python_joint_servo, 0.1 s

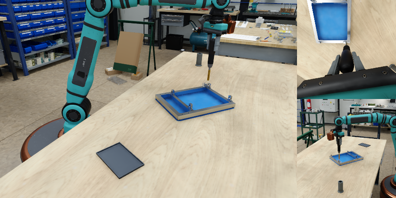R joints -20 13 79 -1 88 -36, 751 245 241, -1 -2 -100, -83 56 0, 35. Base. Camera 826 -944 518, -30 85 -44, 94 33 0
arm.servo_j([-0.344, 0.231, 1.385, -0.009, 1.532, -0.627])
arm.gripper.move(0.035)
base.move(0.000, 0.000, 0.000)

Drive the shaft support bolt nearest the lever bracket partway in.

arm.servo_j([-0.343, 0.229, 1.398, -0.009, 1.521, -0.627])
arm.gripper.move(0.000)
